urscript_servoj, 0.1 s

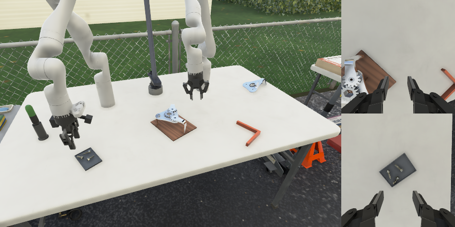R joints -16 33 2 98 -1 48 98, 506 -468 121, 0 0 -100, 98 -17 0, 61. L joints 60 24 32 112 -9 50 -4, 373 137 151, 1 12 -99, 35 93 11, 40. Camera 1204 -267 679, -78 24 -58, 30 95 0
servoj([-0.2847, 0.5799, 0.0262, 1.7147, -0.0197, 0.8452, 1.7152]) # right
rq_move(74) # right
servoj([1.0512, 0.4202, 0.5642, 1.9628, -0.1499, 0.8784, -0.0613]) # left
rq_move(135) # left

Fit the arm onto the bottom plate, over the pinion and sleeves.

servoj([1.0559, 0.3795, 0.6591, 2.0398, -0.1101, 0.8602, -0.2093]) # left
